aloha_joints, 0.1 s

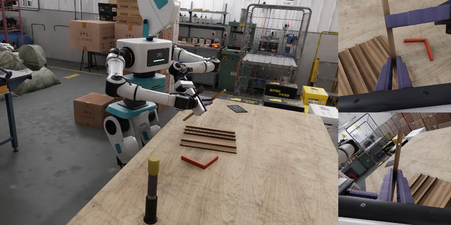R joints 72 47 -82 80 -20 55 -48, 532 -54 248, 2 98 -19, 72 -15 -68, 10. L joints 83 10 -92 118 36 -95 109, 462 -56 189, 71 -15 -69, -2 -98 19, 11. Torso joints 345. Base. Camera 1158 -1298 678, -54 77 -35, 80 59 7
[1.440, 0.170, -1.609, 2.061, 0.626, -1.657, 1.907, 0.08, 1.249, 0.815, -1.427, 1.395, -0.344, 0.956, -0.832, 0.08, 0.345, 0.000, 0.000, 0.000]

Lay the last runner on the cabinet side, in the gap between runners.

[1.439, 0.169, -1.611, 2.058, 0.624, -1.654, 1.906, 0.28, 1.249, 0.815, -1.428, 1.394, -0.340, 0.958, -0.825, 0.00, 0.345, 0.000, 0.000, 0.000]
